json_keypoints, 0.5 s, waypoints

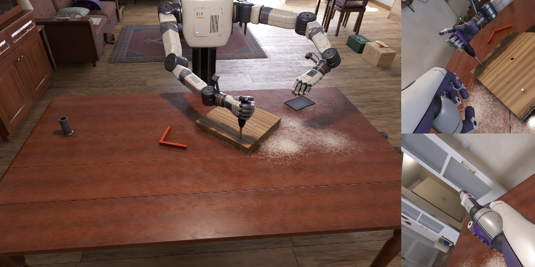R 749 153 227, 1 100 3, 100 -1 -1, 0, tips 67 94 79, 22 49 83, 5 46 82, -11 43 80, -29 53 81. L 635 373 182, 11 -24 -96, -46 85 -26, 6, tips 17 -32 107, 18 -62 107, 7 -44 75, -10 -40 66, -21 -39 60. Base. Camera 1732 -163 856, -78 6 -62, 8 100 0
{"right": {"points": [748.4, 33.2, 223.1, 739.2, 153.2, 227.1, 759.2, 153.0, 226.9], "thumb": [67.4, 94.4, 79.4], "index": [21.7, 48.8, 82.9], "middle": [4.8, 45.8, 82.1], "ring": [-11.5, 42.8, 80.4], "little": [-29.4, 52.5, 81.2]}, "left": {"points": [622.0, 402.1, 297.7, 629.3, 384.0, 178.6, 641.2, 362.2, 185.5], "thumb": [17.4, -32.1, 106.5], "index": [17.9, -62.1, 107.5], "middle": [6.6, -43.7, 74.6], "ring": [-10.1, -39.9, 66.3], "little": [-21.2, -38.9, 59.8]}, "base": [0.0, 0.0, 0.000]}

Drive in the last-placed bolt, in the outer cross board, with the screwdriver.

{"right": {"points": [748.6, 31.1, 214.8, 740.2, 151.1, 219.5, 760.1, 150.9, 219.1], "thumb": [64.5, 95.6, 79.1], "index": [21.8, 48.1, 79.0], "middle": [4.8, 45.4, 77.1], "ring": [-11.5, 42.4, 76.7], "little": [-29.3, 52.1, 80.3]}, "left": {"points": [623.1, 402.1, 296.9, 630.3, 384.1, 177.8, 642.2, 362.2, 184.6], "thumb": [17.4, -32.0, 106.6], "index": [18.1, -62.7, 107.9], "middle": [6.6, -43.7, 74.7], "ring": [-10.2, -39.9, 65.6], "little": [-21.2, -38.7, 60.0]}, "base": [0.0, 0.1, 0.000]}
